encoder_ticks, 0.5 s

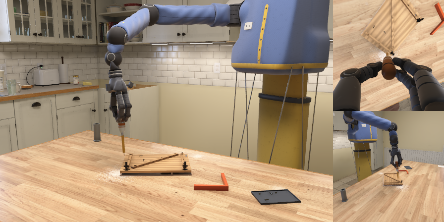R joints 90 16 -112 63 -61 17 47, 958 -49 244, 0 20 -98, -6 98 20, 18, tips 0 -24 175, 15 18 177, -15 13 176. Torso joints 907. Base. Camera 1504 1153 523, -54 -82 -19, -83 55 0
3072,2232,770,2767,1355,2240,2588,18,0,-24,175,15,18,177,-15,13,176,907,0,0,2048

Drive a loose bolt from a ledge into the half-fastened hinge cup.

3062,2083,736,2592,1254,2255,2340,3,0,-4,166,15,-3,168,-15,4,172,913,0,0,2048
